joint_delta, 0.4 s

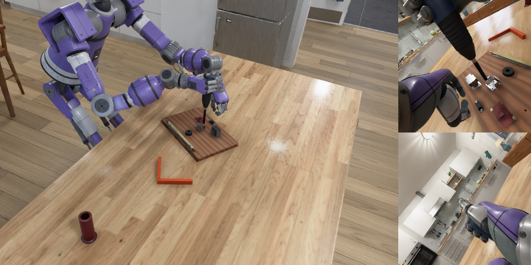R joints 62 14 -39 99 -35 -42 148, 673 -13 1029, 72 69 8, 69 -72 4, 0, tips 66 95 80, 22 39 79, 5 37 77, -11 35 74. L joints 80 7 -32 66 38 -72 -13, 658 20 833, 0 0 -100, -76 65 0, 2, tips 17 -34 106, 18 -59 108, 6 -43 74, -10 -40 66. Torso joints 382. Base. Camera 1054 -1205 1717, -28 74 -62, 91 41 8

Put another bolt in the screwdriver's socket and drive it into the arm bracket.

R496500500501499500498500t498500500i500501493m500502494r501502496 L500500500501500500500501t500500500i500500500m500500499r500500500 B500500500
